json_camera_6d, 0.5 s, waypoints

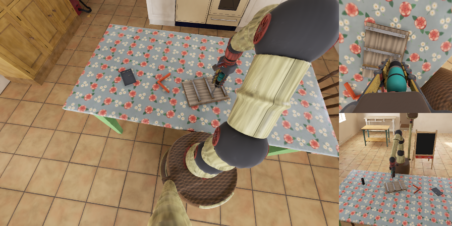R 308 -194 840, 0 42 91, 46 81 -38, 34. Base. Camera 1623, 0 -40 -91
{"arm": {"position": [0.308, -0.194, 0.840], "rotation": [0.890, -0.415, 0.189, 0.456, 0.805, -0.378], "gripper": 0.034}, "base": [0.000, 0.000, 0.000]}

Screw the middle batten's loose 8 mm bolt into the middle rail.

{"arm": {"position": [0.308, -0.192, 0.841], "rotation": [0.890, -0.414, 0.191, 0.456, 0.806, -0.378], "gripper": 0.000}, "base": [0.000, 0.000, 0.000]}
